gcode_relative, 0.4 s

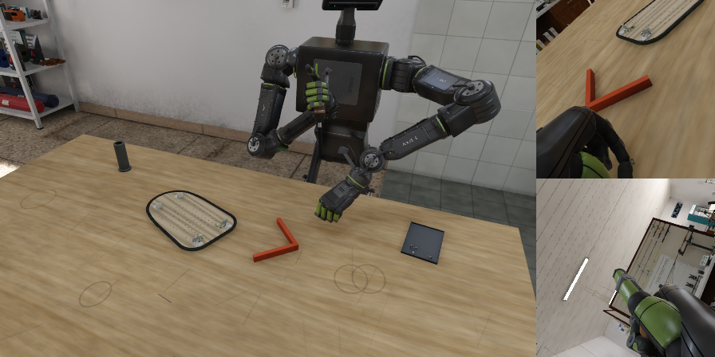R 375 44 407, 61 63 48, 62 -76 21, 0, tips 66 95 80, 21 32 67, 6 29 60, -11 27 59, -29 44 73. L 448 89 25, -9 -12 -99, -79 61 0, 0, tips 18 -40 105, 19 -54 107, 6 -43 67, -10 -41 60, -22 -40 55. Base. Camera 1330 255 728, -78 -32 -54, -38 93 0

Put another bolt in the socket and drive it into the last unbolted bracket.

T1 G91 G1 X-0.4 Y-0.1 Z1.0 A0.2 B-0.4 C0.0 S0.0
T2 G91 G1 X-1.5 Y0.3 Z41.1
